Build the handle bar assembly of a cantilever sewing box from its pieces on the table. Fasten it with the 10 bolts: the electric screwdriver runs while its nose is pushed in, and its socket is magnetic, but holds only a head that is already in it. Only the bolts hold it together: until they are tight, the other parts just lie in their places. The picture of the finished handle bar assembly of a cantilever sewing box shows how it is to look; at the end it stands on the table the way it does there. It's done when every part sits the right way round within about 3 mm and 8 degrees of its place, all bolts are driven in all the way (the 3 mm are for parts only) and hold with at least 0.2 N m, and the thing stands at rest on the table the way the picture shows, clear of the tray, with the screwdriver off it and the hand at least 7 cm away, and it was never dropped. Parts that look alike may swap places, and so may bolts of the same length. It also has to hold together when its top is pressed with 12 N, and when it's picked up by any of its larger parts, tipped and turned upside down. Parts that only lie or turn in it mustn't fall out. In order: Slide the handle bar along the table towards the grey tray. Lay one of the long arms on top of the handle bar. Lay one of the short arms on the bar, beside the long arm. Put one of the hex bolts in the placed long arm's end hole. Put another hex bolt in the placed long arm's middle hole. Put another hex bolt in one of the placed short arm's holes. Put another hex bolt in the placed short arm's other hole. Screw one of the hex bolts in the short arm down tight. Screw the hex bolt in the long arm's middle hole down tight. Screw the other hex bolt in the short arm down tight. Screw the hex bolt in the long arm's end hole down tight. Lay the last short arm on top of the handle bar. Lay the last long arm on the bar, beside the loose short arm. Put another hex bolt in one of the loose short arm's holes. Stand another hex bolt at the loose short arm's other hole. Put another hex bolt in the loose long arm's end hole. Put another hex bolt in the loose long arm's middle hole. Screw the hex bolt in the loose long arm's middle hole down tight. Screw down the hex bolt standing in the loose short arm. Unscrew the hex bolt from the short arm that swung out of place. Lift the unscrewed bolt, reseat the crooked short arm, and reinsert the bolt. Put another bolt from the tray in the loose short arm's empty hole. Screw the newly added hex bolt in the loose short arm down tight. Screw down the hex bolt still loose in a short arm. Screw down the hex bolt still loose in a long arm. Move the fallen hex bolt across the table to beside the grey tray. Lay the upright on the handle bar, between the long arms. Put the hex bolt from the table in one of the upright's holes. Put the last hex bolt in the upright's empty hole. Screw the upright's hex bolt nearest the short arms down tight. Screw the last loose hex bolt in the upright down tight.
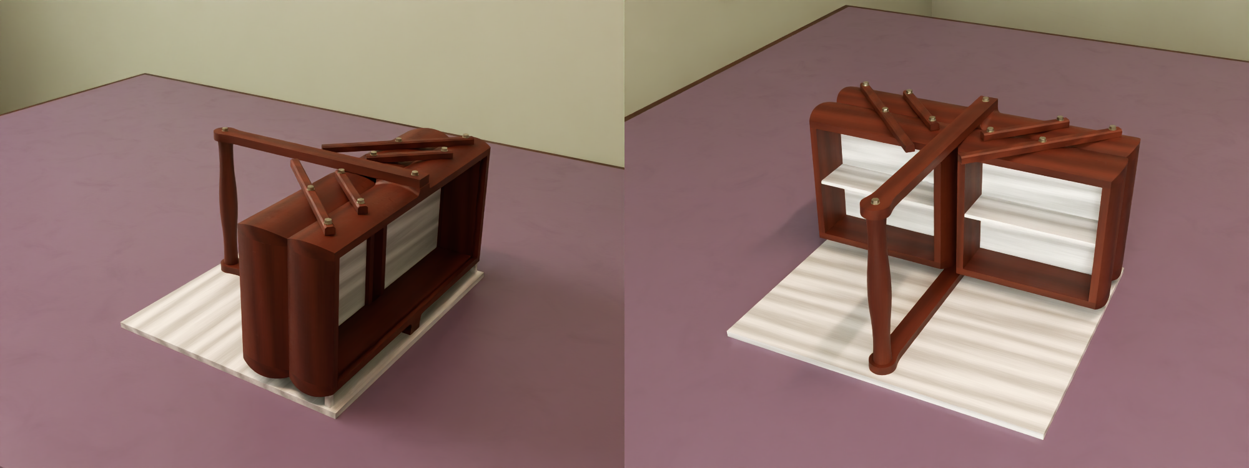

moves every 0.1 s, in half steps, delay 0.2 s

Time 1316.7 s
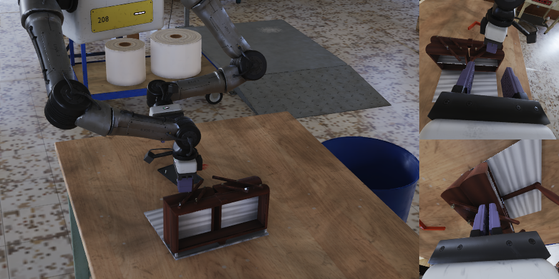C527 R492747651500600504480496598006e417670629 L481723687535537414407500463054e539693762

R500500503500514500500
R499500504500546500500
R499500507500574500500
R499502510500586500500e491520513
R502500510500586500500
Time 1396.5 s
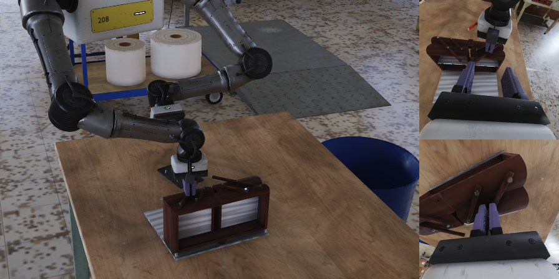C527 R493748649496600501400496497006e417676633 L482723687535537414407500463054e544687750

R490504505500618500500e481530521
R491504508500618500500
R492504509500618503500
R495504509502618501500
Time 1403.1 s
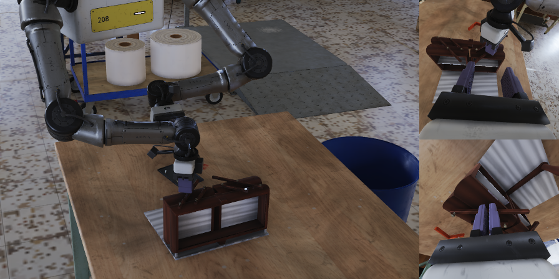C527 R493747652501600504495496600006e411687642 L482723687535537414407500463054e544686750

R498506493499410502500
R500506494499420502500
R498504496499454502500
hold
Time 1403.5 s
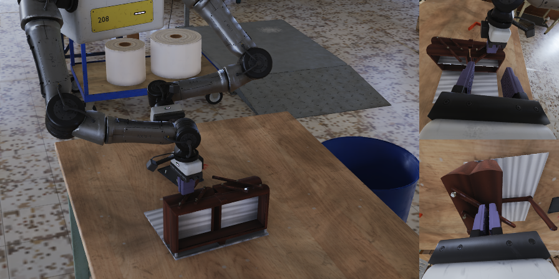C527 R492748651498600504433496574006e413682638 L482723687535537414407500463054e544686750

hold
hold
R497504497502498501500
R497504497502472501500
R501504496499438502500
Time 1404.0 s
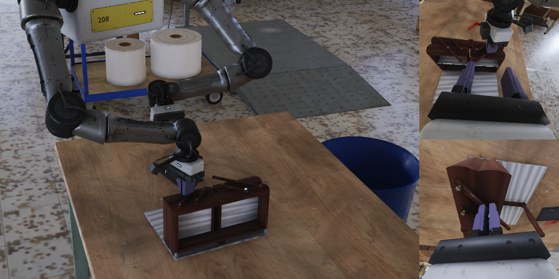C527 R492748650498600504431496573006e413681637 L482723687535537414407500463054e544686750

R501504496499416502500
R504504495499410502500e519472482
R503504497500410500500
R504504498500410500500
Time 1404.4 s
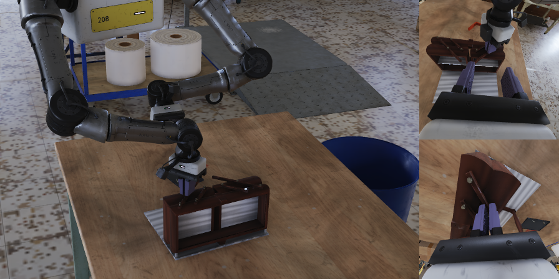C527 R492748649497600502403496526006e416677634 L482723687535537414407500463054e544687750

R503504500497410500500
R504504501497410500500
R502504501500436500500
R500506500500472500500
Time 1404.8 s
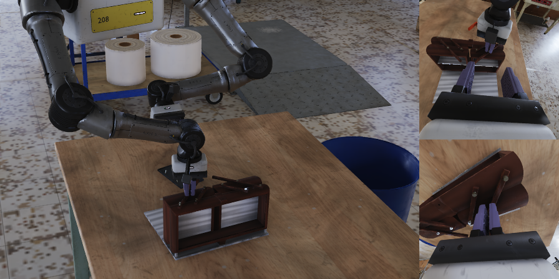C527 R493748648497600499405496468006e420672632 L482723687535537414407500463054e544687750

hold
hold
hold
R497506500500488500500
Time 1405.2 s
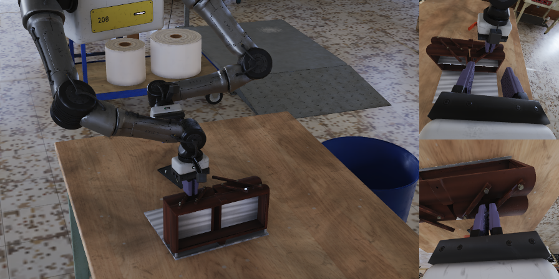C527 R493748648497600499414497449006e420671631 L482723687535537414407500463054e544687750

R499506502500456500500
R500506503499426502500
R502506504499412502500
R500504506500410500500e518476495
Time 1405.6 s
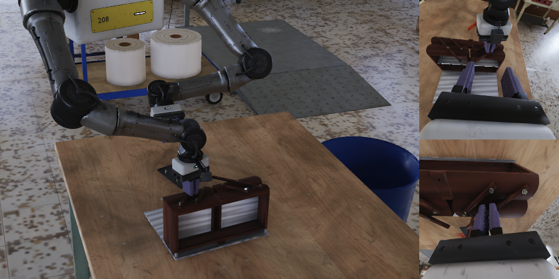C527 R494748648497600497439496421006e422669631 L482723687535537414407500463054e544687750

R499504507500408500500
R499504507500412500500
R498504506500420500500
R498504506500428500500e517476493
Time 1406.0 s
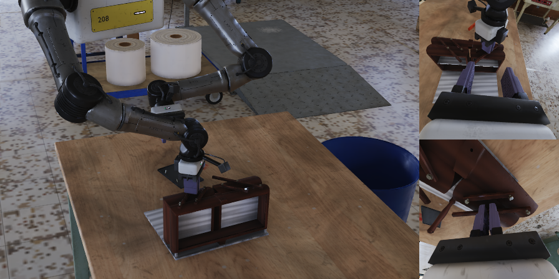C527 R495748648500600496500496400006e425665630 L482723687535537414407500463054e543686750

R496504505499448502500e526464491
R496504502499476502500
hold
R497504500500498500500
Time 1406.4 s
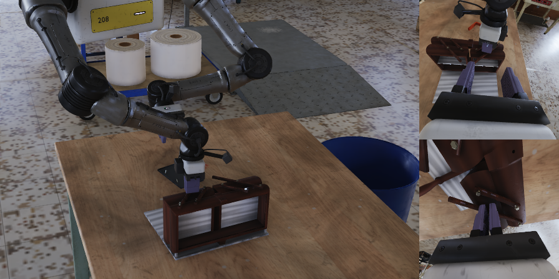C527 R496748649501600496530496405006e429659628 L482723687535537414407500463054e544687750

hold
hold
hold
R497504500502512501500
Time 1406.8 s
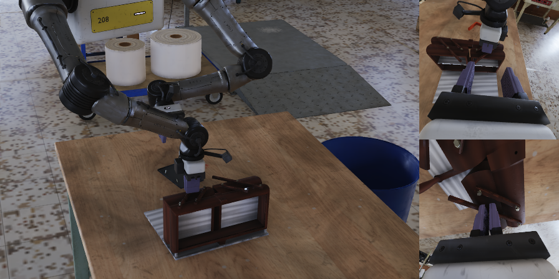C527 R496748649501600496531496405006e429659628 L482723687535537414407500463054e544687750

R497504497502546501500
R497504495500578500500
R495506493500592500500e489514504
R495506493500594500500
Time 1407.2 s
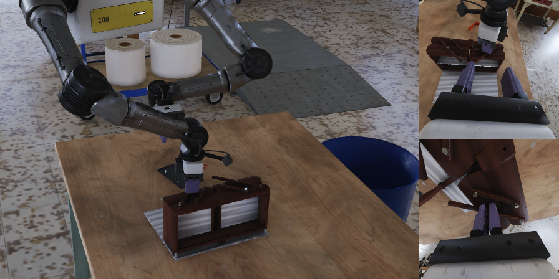C527 R495748648500600496500496400006e427661628 L482723687535537414407500463054e544687750

R494506495499594502500
R492506493499594502500
R491504495500594500500
R491504495500594500500
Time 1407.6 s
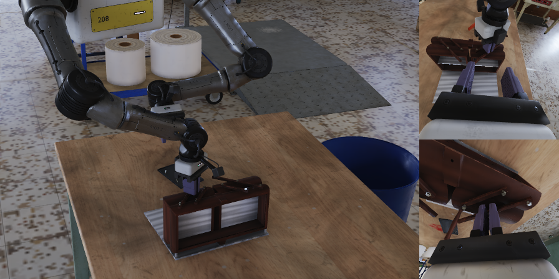C527 R494748648497600498430496429006e424664629 L482723687535537414407500463054e543686750

R491504498502594501500
R491506498502594501500e486518507
R490506499499594502500
R490506499499582502500
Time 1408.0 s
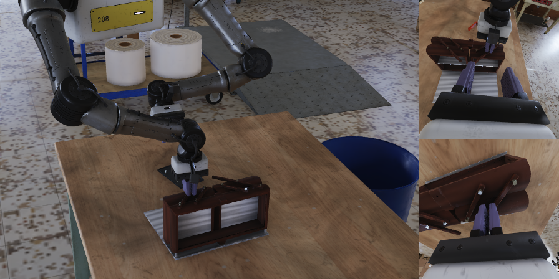C527 R493748649497600501400497491006e421669630 L482723687535537414407500463054e544686750

R493506499500548500500
hold
hold
R497506500
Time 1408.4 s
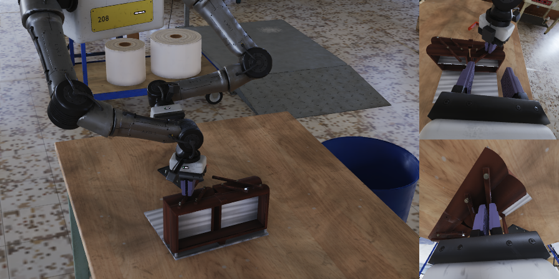C527 R492748649497600502402497520006e418671631 L482723687535537414407500463054e543686750

R497506500499502502500
R494506500500528503500
R493506502500564503500
R492506503499586502500
R492504503500594500500
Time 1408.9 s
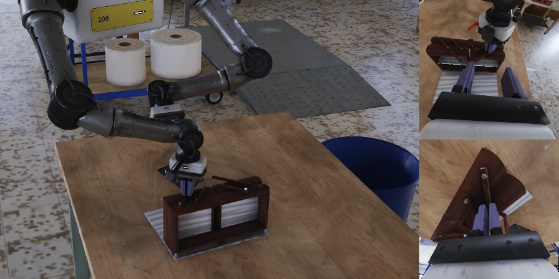C527 R492748650497600503406496534006e418673632 L482723687535537414407500463054e543686750

R490504505500594500500e484524512
R492504506502594501500
R493504505502594501500
R495504506500594503500
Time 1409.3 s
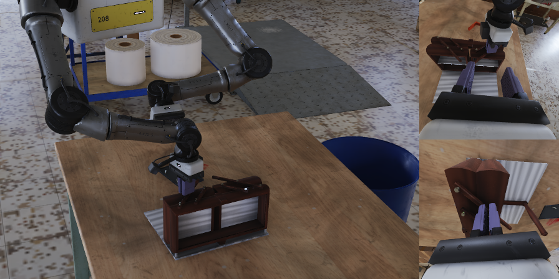C527 R492748651499600504449497586006e414678635 L482723687535537414407500463054e543686750

R495504506499594502500
R498504506499594502500
R499504504502594501500e496526523
R499504504502592501500
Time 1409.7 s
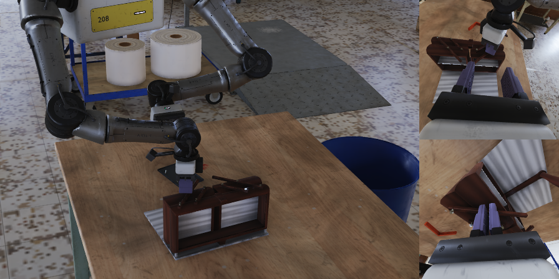C527 R493748652502600504516496599006e412685640 L482723687535537414407500463054e544686750

R497504503499566502500
R497504500499530502500
hold
hold
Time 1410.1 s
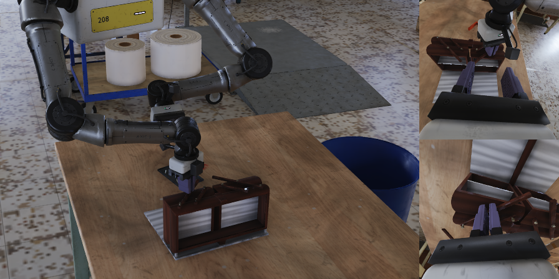C527 R494748652504600503565496576006e412688644 L482723687535537414407500463054e544686750

hold
R496504499499512502500
R497504500499548502500
R500504500502578501500
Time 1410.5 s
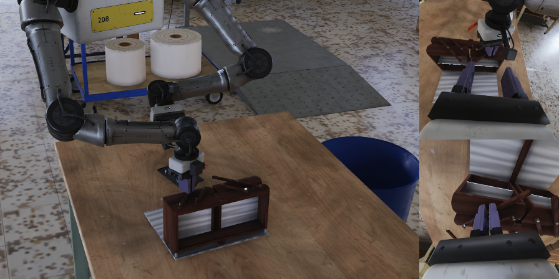C527 R495748652504600502571495570006e411689644 L482723687535537414407500463054e544686750

R502504501502592501500e502522531
R503504500500594500500
R503506500500594500500
R503506497500594503500
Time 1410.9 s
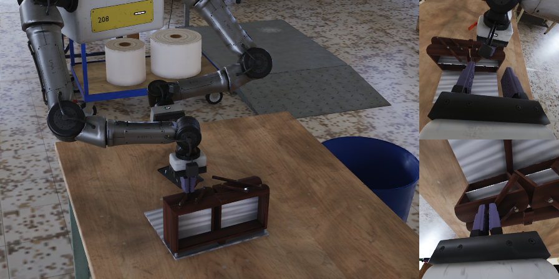C527 R496748651505600500598495519006e412693650 L482723687535537414407500463054e544686750

R503504497502594501500
R501504496500596500500e505520537
R502504494499594502500
R501504493499594502500
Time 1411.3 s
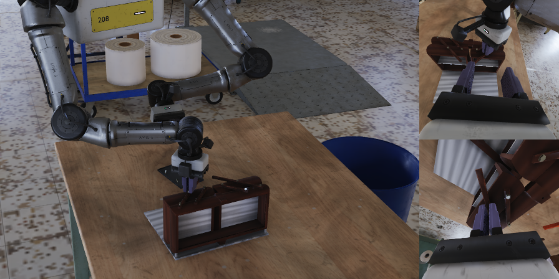C527 R496748650504600497583495444006e413698659 L482723687535537414407500463054e544686750

R498504493500594500500
R497504492500584500500e506512532
R494504495500548503500
R494504498499516502500
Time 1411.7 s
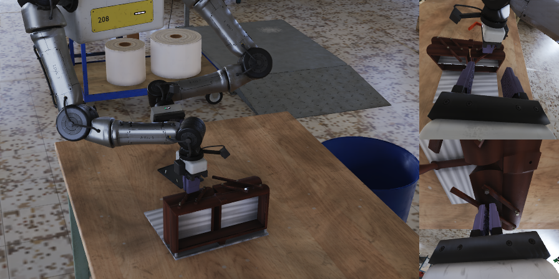C527 R496748649502600496539496408006e415701667 L482723687535537414407500463054e544686750

R494504498499504502500
hold
hold
hold
R496500499
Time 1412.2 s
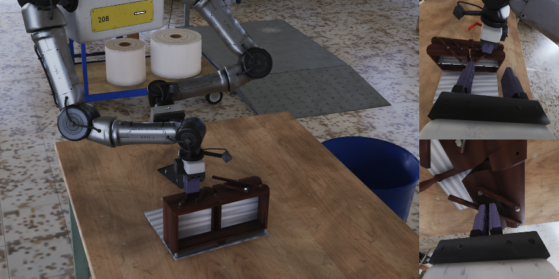C527 R496748649502600496533496406006e415701668 L482723687535537414407500463054e544686750

hold
R497498500
R497496500
R499494502
R500494500
hold
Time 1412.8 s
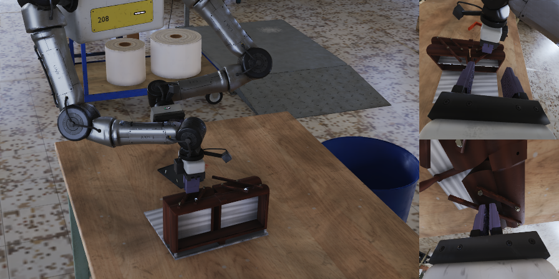C527 R495748649501600496532496405006e416701668 L482723687535537414407500463054e544686750

hold
hold
hold
hold
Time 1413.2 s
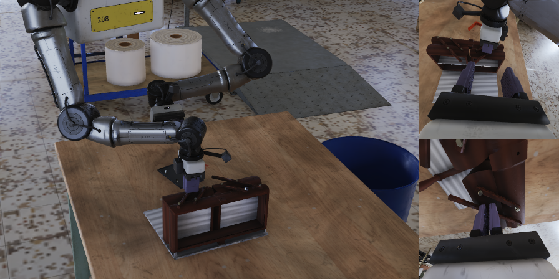C527 R495748649501600496532496405006e416701668 L481723687535537414407500463054e544686750

hold
hold
hold
hold
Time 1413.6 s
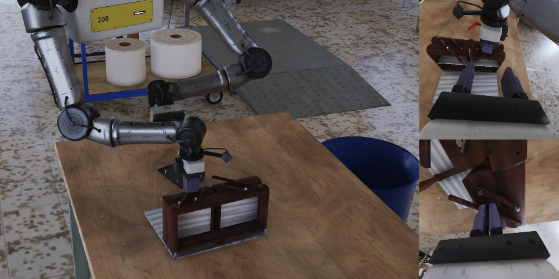C527 R495748649501600496532496405006e416701668 L482723687535537414407500463054e544686750

hold
hold
hold
hold
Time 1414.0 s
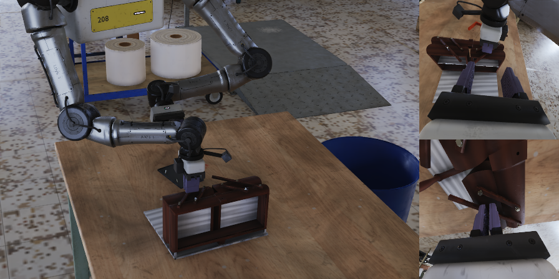C527 R495748649501600496532496405006e416701668 L481723687535537414407500463054e544686750

hold
hold
hold
hold
hold
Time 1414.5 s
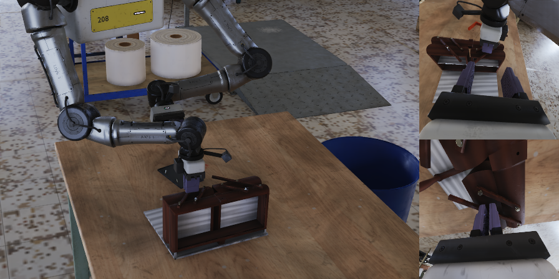C527 R495748649501600496532496405006e416701668 L481723687535537414407500463054e544686750

hold
hold
hold
hold
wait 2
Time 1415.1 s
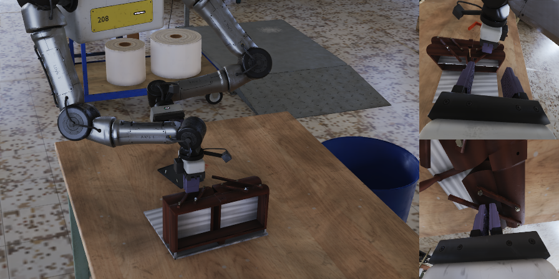C527 R495748649501600496532496405006e416701668 L481723687535537414407500463054e544686750

hold
hold
hold
hold
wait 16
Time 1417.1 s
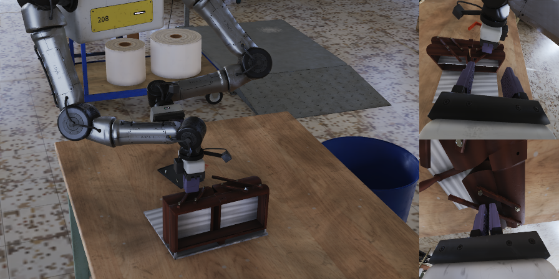C527 R495748649501600496532496405006e416701668 L481723687535537414407500463054e544686750

hold
hold
hold
hold
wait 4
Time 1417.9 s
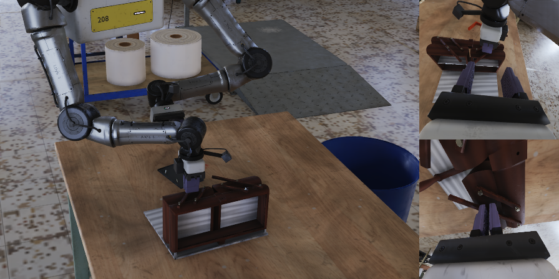C527 R495748649501600496532496405006e416701668 L481723687535537414407500463054e544686750

hold
hold
hold
hold
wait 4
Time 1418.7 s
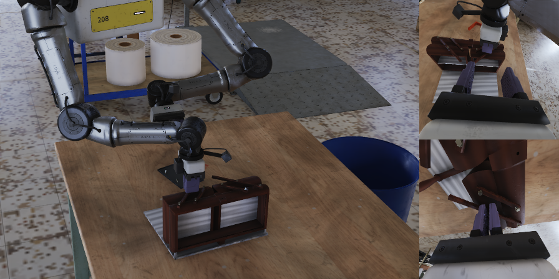C527 R495748649501600496532496405006e416701668 L481723687535537414407500463054e544686750

hold
hold
hold
hold
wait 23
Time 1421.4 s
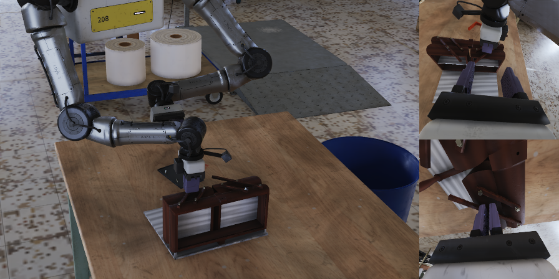C527 R495748649501600496532496405006e416701668 L482723687535537414407500463054e543686750

hold
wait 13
R501496498500500500514 L498500499
R500496500500500500509 L493498502
R500498500 L489498504
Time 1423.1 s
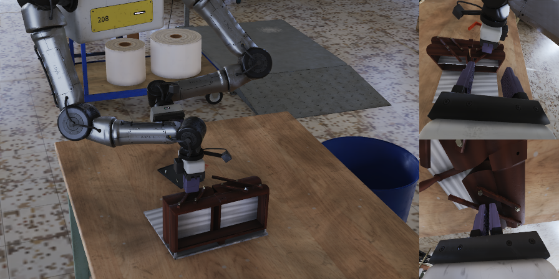C527 R495748649501600496532496405006e416701668 L481723687535537414407500463054e543686750

R499500502
hold
hold
R498502499
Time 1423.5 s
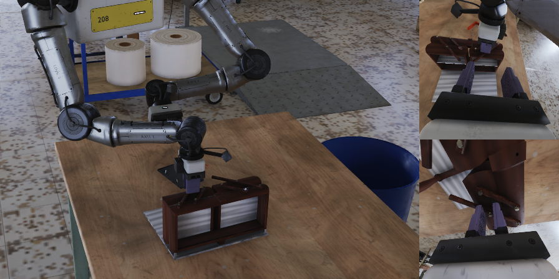C527 R495747649501600496532496405015e416701668 L480723687535537414407500463054e542687750

hold
R500496500500494500500
R502478501500474500500
R501466498500452500503
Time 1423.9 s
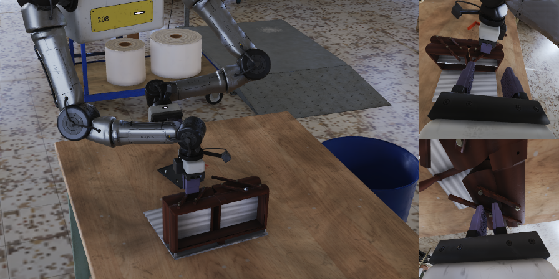C527 R495747649501600496534496406015e415701668 L480723687535537414407500463054e542687750

R500472497500428500500
R498482499500410500500e492478448
R497494500500404500500
R497498497500400500500
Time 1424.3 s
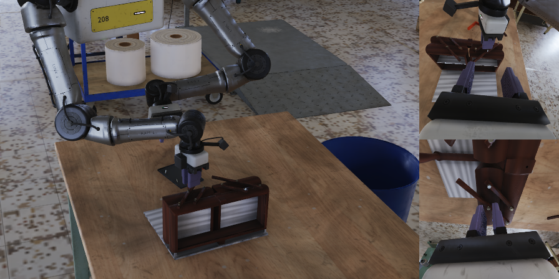C527 R496741649503600497581495442018e414698660 L480723687535537414407500463054e542687750

R498502499502394501500
R500502500502390501500
R497502500500390500500e500468455
R497500500500392500500
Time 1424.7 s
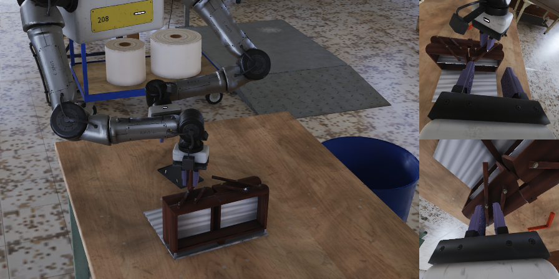C527 R497742650504600500598496518018e414693650 L480722687535537414407500463054e542687750

R497502497500394500500
R498502499502394501500
R498502499502394501500
R500502497500394500500
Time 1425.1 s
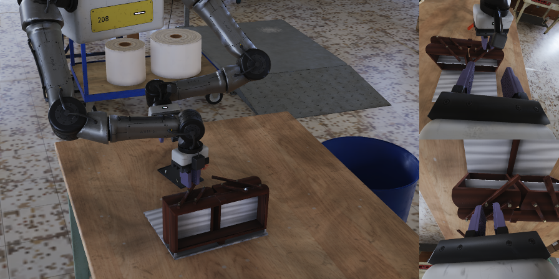C527 R496742652503600503555496583018e414686642 L480723687535537414407500463054e542687750

R498502499500394500500e508466470
R499500502500394500500
R500500500500396500500 L500500500
R500502500502394501500
